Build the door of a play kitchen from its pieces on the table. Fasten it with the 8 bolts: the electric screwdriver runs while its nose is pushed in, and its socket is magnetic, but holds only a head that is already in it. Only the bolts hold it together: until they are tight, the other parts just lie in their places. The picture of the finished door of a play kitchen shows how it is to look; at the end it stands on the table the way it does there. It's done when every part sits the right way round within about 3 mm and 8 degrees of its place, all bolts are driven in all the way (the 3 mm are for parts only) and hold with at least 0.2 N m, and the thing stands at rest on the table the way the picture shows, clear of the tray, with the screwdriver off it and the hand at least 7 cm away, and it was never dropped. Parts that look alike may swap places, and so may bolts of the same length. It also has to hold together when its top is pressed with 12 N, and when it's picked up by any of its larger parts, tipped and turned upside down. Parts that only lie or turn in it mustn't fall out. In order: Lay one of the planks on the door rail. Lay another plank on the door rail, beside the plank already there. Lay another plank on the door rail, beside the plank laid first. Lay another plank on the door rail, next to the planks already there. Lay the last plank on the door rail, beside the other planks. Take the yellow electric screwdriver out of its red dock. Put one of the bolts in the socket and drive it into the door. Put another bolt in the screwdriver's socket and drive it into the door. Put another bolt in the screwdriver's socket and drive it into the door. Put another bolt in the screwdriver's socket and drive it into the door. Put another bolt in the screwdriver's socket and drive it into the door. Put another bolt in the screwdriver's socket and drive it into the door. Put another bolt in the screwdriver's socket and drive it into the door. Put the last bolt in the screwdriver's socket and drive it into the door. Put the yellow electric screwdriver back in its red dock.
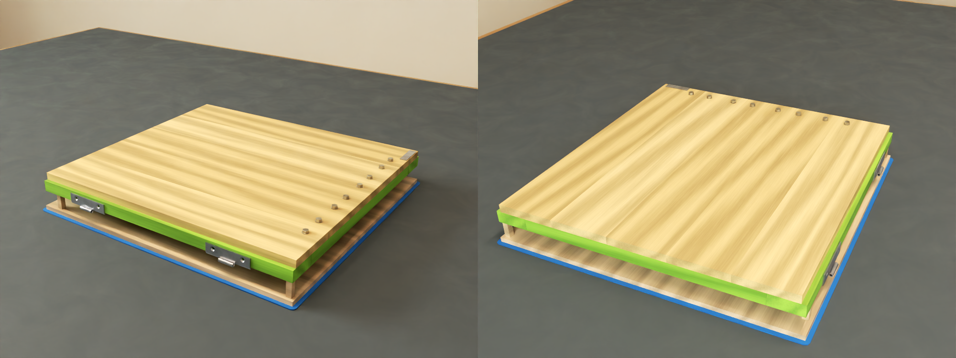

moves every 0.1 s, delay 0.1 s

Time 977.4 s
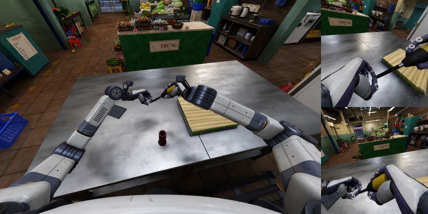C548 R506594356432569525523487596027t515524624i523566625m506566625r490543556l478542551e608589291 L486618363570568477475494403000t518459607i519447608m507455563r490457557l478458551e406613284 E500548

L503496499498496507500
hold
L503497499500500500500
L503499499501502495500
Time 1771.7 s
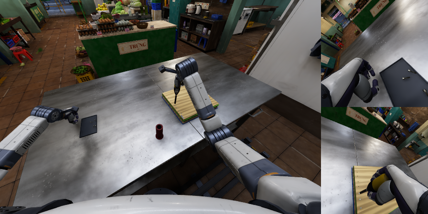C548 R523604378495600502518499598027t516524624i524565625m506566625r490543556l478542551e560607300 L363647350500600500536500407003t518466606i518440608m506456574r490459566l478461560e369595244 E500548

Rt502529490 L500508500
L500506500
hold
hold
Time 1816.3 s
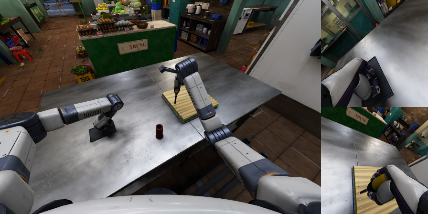C548 R523604378495600502518499598027t516524624i524565625m505566625r490543556l478542551e560607300 L410650339494600496589507546003t518466606i518440608m507456574r490459566l478461560e386578293 E500548

L501504499
L500503500
L500500500
Lt500501501
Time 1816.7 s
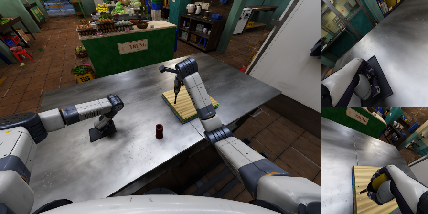C548 R523604378495600502518499598027t516524624i524565625m505566625r490543556l478542551e560607301 L410651339494600497589506546003t518466605i518440608m507456574r490459566l478461560e386579293 E500548

hold
hold
hold
Lt500501501
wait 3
Lt500501501
Rt501529490 L500501500
L500503500499500500500t500499501i500502500
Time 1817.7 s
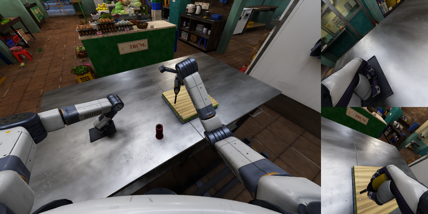C548 R523604378495600502518499598027t515524624i524565625m505566625r490543556l478542551e560607301 L411651339494600497589506546003t517466606i518440608m507456574r490459566l478461560e386579293 E500548

Lt500498499i500502499m500500499r500500499l500500499
L499504500t501497499i501504498m500500497r500500497l501500497
hold
Lm500500497r500500497
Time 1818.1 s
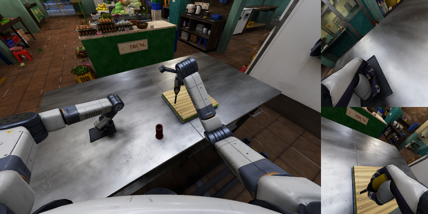C548 R523604378495600502518499598027t515524624i524565625m505567625r490543556l478542551e560607301 L410652339495600496589507546000t518463604i519444606m507456572r490459563l479461557e386579294 E500548

Rt503529490 Lt500499500m500500497r500500497l500500498
Li500501500m500500497l500500498
Lm500500497r500500497l500500498
Lt500499501m500500497l500499498
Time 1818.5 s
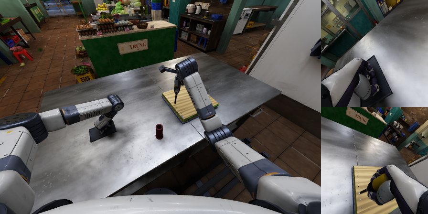C548 R523604378495600502518499598027t515524624i524565625m505566625r490543556l478542551e560607301 L410652339495600496589507546000t518462604i519445606m507456568r490460560l479461555e387579294 E500548

Li500501501m500500497r500499498l500499498
hold
Li500501500m500499498r500499499l500499499
Lt500499500i500502500r499499499
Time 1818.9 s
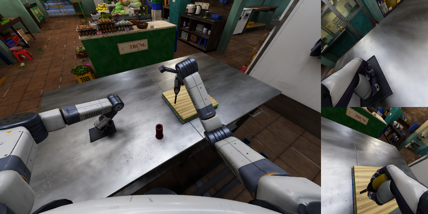C548 R523604378495600502518499598027t515524624i524565625m505566625r490543556l478542551e560607301 L410652339494600496589507546000t518461604i519445606m507456565r490459559l479460553e387579294 E500548

hold
L500501499
L500500499
L500498499t500498500
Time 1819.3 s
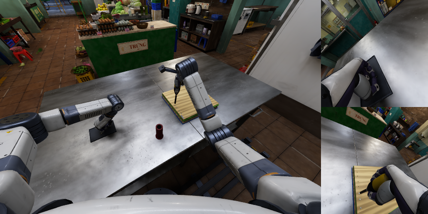C548 R523604378495600502518499598027t515524624i524565625m505566625r490543556l478542551e560607300 L410652339494600496589507546000t518460604i519446606m507455564r490458558l478459552e387579293 E500548

L500496500
L500494500i500502500
L500492500i500502499
L500488500t500498499i500503499
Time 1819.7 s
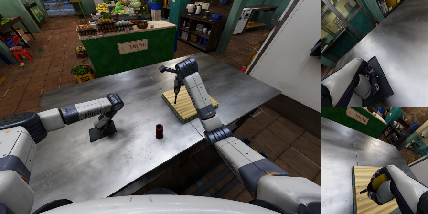C548 R523604378495600502518499598027t515524624i524565625m505566625r490543556l478542551e560607300 L411650339494600496589507546000t518460605i519446607m507455564r490458558l478459552e386578293 E500548

L500485500
L500488500
hold
Lt500497499
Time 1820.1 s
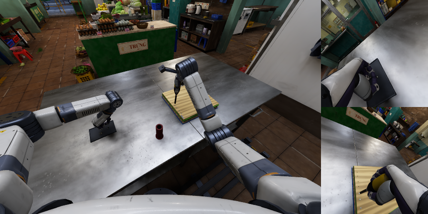C548 R523604378495600502518499598027t515524624i524565625m505566625r490543556l478542551e560607301 L411645339495600496589507546000t518460605i519447607m507455564r490458558l478459552e385576293 E500548

hold
hold
hold
Li501503498
hold
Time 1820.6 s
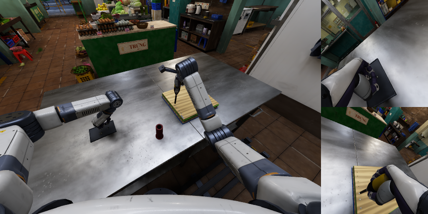C548 R523604378495600502518499598027t515524624i524565625m505566625r490543556l478542551e560607300 L411645339494600496589507546000t518460605i519447607m507455564r490458558l478459552e385577293 E500548

hold
hold
hold
hold
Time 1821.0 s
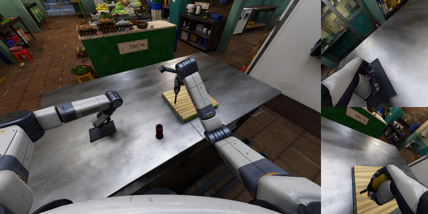C548 R523604378495600502518499598027t515524624i524565625m505566625r490543556l478542551e560607300 L411645339494600496589507546000t518460605i519447607m507455564r490458558l478459552e385577293 E500548

hold
hold
hold
Lt501497499
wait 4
